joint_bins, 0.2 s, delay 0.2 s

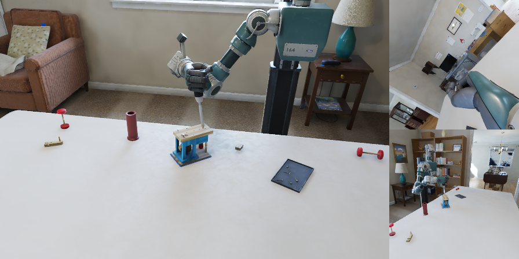R joints 6 33 30 107 96 -57 45, 526 -303 314, 34 94 5, 94 -34 0, 0, tips 36 65 101, 21 41 65, 5 39 66, -9 33 65, -23 32 65. Torso joints 650. Base. Camera 1442 -235 662, -85 -12 -51, -15 99 1

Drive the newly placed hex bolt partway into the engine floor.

128 128 128 127 129 127 128 0 128 128 128 127 127 127 128 128 128 128 128 128 128 128 128 128 128 128 128
